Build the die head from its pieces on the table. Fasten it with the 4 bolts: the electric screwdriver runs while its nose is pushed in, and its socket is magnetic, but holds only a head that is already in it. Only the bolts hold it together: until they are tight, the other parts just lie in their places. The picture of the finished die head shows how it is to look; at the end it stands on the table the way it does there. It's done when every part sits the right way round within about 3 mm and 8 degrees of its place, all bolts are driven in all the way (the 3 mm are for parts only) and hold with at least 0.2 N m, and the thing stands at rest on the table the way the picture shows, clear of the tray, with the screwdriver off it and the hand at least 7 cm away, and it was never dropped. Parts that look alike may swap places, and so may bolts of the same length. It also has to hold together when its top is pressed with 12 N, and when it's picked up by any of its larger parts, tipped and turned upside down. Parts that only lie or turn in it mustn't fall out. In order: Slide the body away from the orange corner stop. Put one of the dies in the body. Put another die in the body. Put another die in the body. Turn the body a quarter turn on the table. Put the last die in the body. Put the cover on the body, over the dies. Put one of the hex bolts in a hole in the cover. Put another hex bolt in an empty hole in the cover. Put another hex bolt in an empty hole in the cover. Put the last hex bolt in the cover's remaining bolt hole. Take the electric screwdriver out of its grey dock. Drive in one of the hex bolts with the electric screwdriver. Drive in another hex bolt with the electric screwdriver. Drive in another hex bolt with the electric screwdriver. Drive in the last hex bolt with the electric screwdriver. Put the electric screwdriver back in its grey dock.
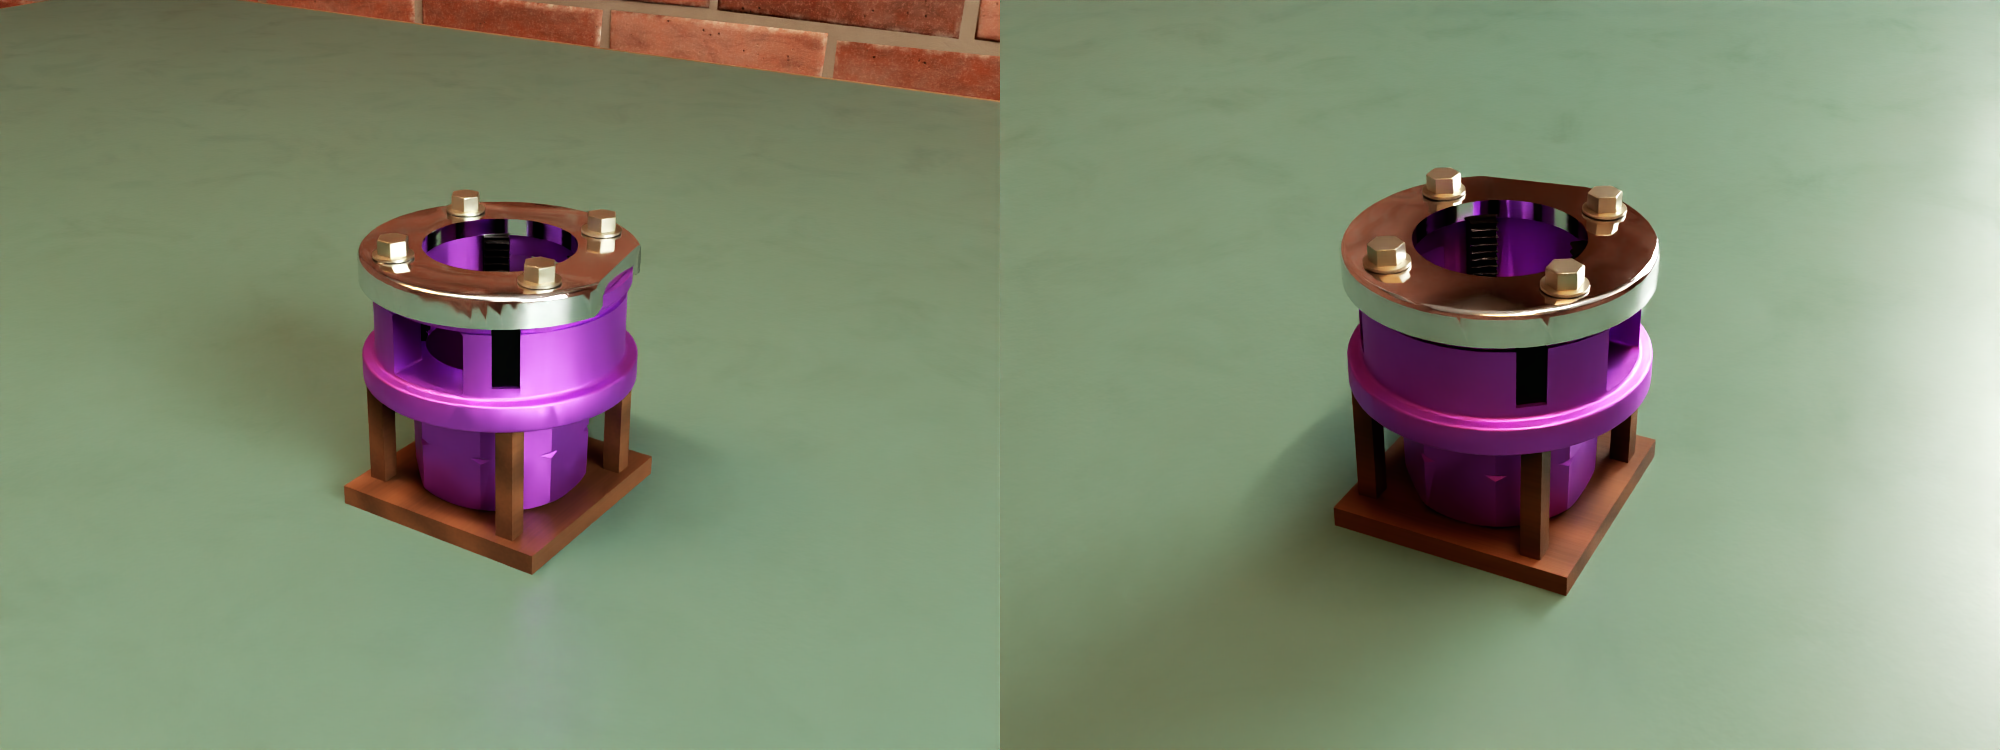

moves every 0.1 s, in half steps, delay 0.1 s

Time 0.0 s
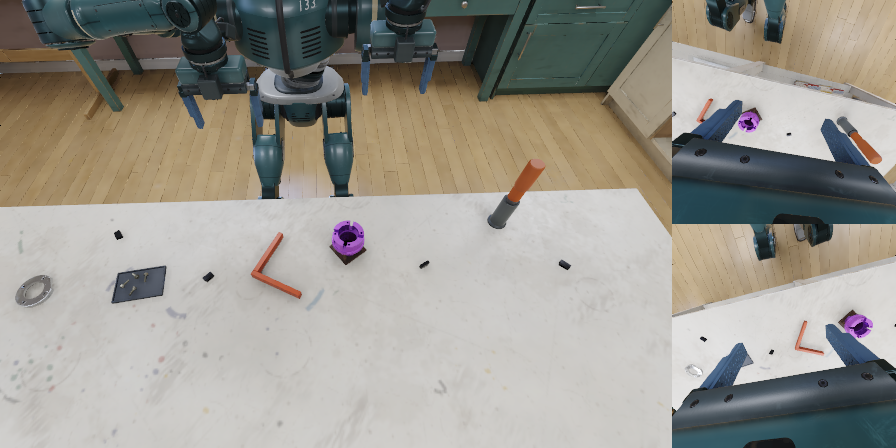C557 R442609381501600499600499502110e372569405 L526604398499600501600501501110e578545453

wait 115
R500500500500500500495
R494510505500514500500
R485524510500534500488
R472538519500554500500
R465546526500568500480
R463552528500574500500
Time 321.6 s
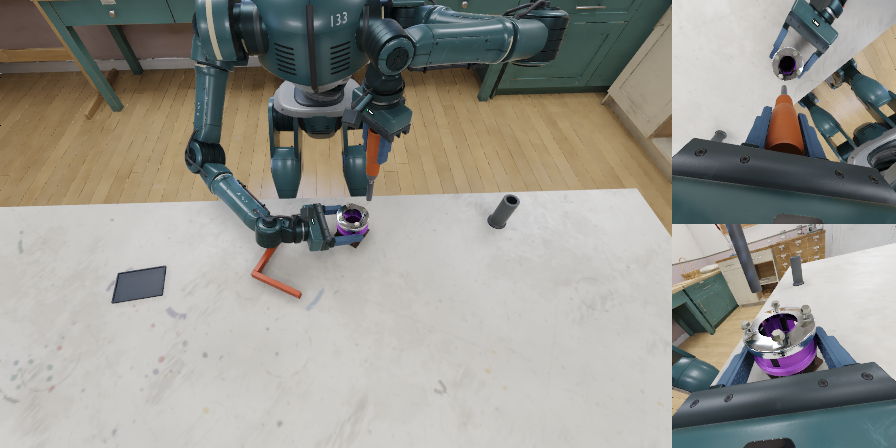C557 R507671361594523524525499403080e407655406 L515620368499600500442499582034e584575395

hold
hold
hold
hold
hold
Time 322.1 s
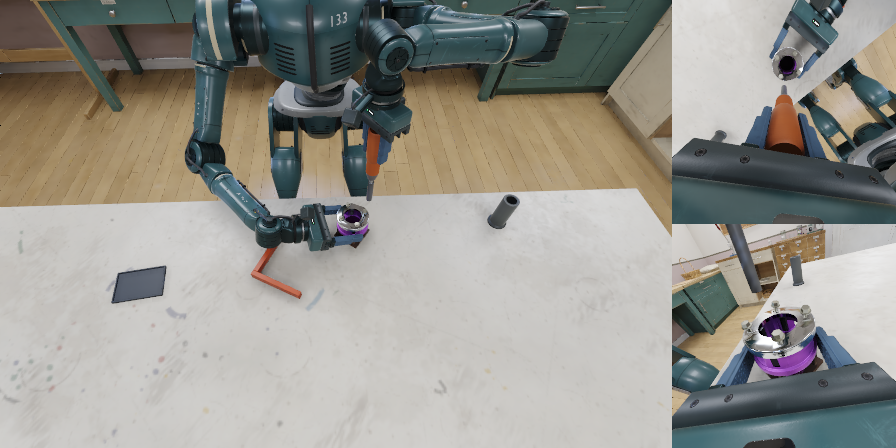C557 R507671361594523524525499403080e407655406 L515620368499600500442499582034e584575395

hold
hold
hold
hold
hold
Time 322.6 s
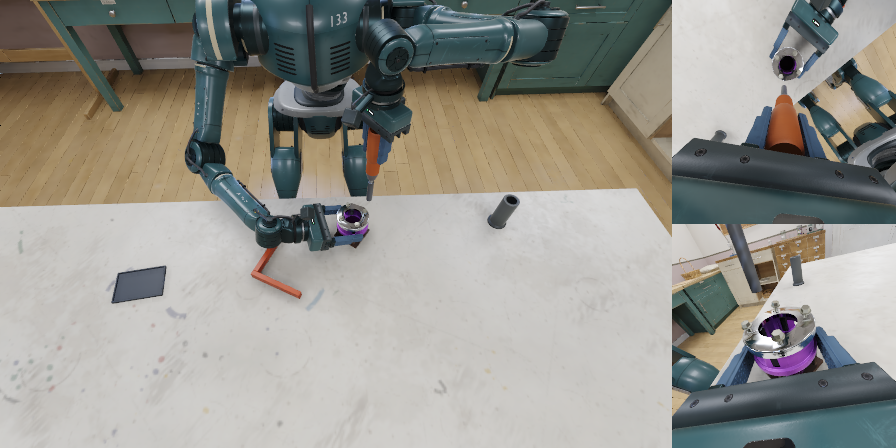C557 R507671361594523524525499403080e407655406 L516620368499600500442500582034e584575395

hold
hold
hold
hold
hold
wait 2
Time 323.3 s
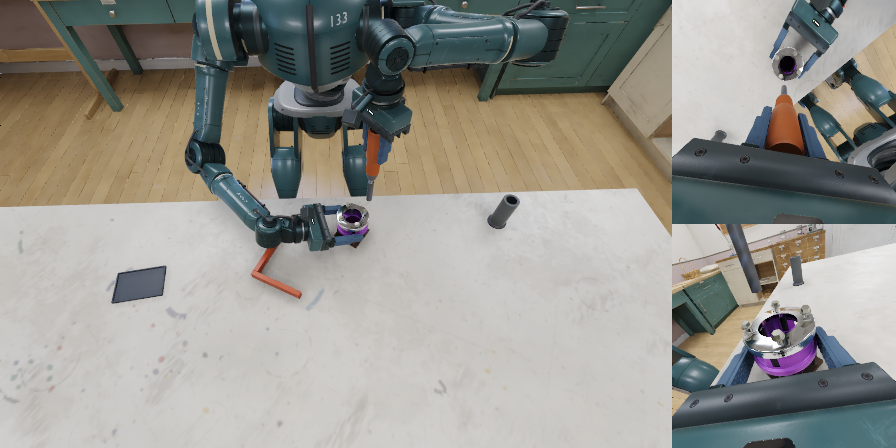C557 R507671361594523524525499403080e407655406 L516620368499600500442500582034e584575395

hold
hold
hold
hold
hold
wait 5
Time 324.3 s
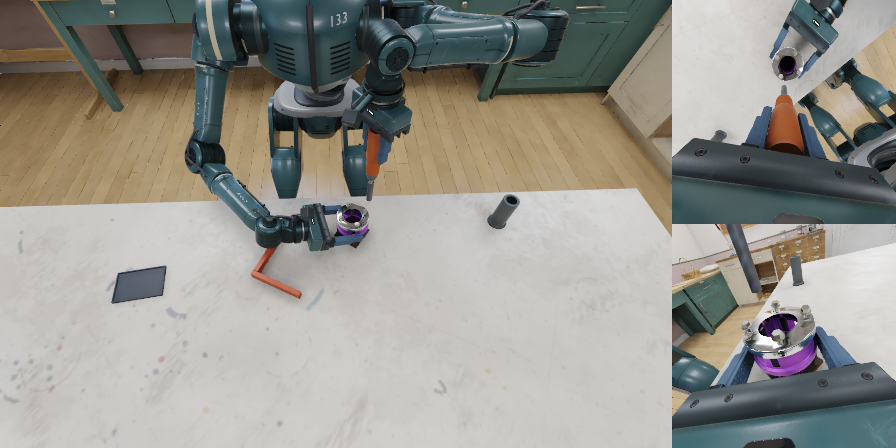C557 R507671361594523524525499403080e407655406 L516620368499600500442500582034e584575395

hold
hold
hold
hold
hold
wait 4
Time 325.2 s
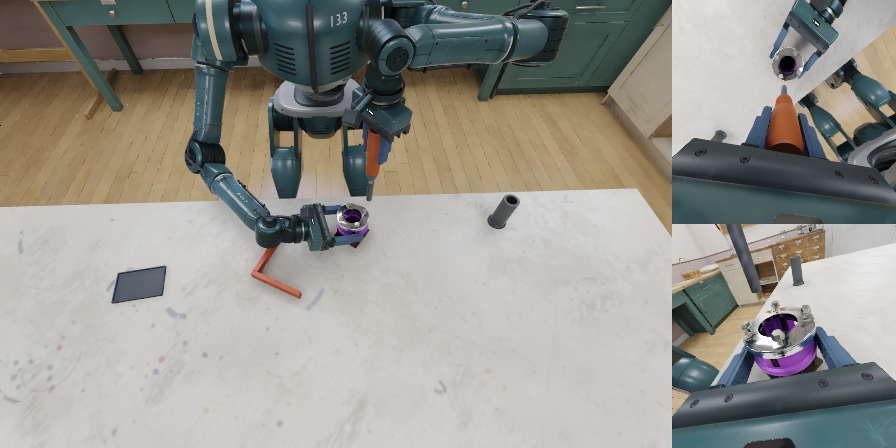C557 R507671361594523524525499403080e407655406 L516620368499600500442500582034e584575395

hold
hold
hold
hold
hold
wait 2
